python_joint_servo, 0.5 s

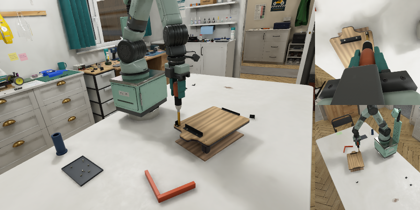R joints -6 21 -29 130 19 33 71, 335 -144 234, 0 1 -100, -95 31 0, 34. Camera 717 -763 517, -57 71 -41, 80 59 -8
arm.servo_j([-0.105, 0.367, -0.503, 2.262, 0.332, 0.583, 1.236])
arm.gripper.move(0.034)

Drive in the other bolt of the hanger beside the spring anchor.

arm.servo_j([-0.104, 0.382, -0.498, 2.265, 0.337, 0.568, 1.234])
arm.gripper.move(0.000)
